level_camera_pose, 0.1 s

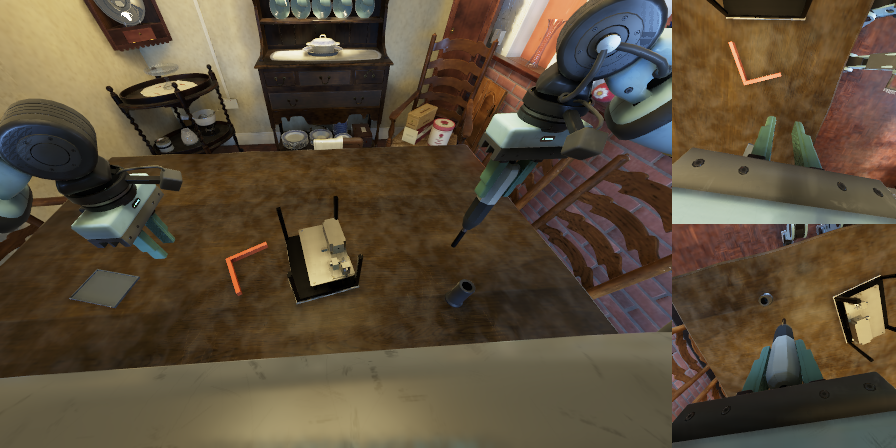R 277 261 300, 0 100 0, -100 0 -6, 33. L -321 341 236, 0 100 0, 6 0 -100, 24. Base. Camera 632, 0 77 64, 100 0 0
R569565325500600500400500494033 L420585309500600500506500400024 B500500500

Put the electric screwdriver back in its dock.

R569565325500600500400500494023 B491470500
